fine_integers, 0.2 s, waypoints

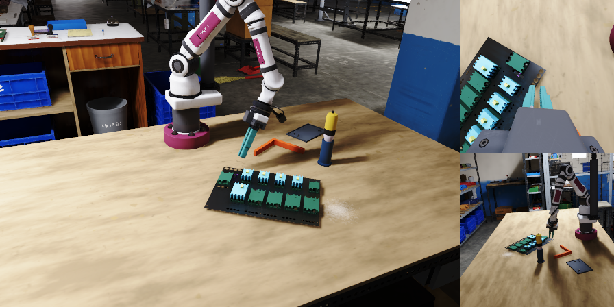R 272 101 56, 13 -45 -88, -96 15 -22, 10. Camera 1222 -380 621, -80 37 -47, 41 91 2
27218,10103,5642,18105,-22334,6575,1008

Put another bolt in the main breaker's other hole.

23898,18801,5398,20443,-23321,3054,1008
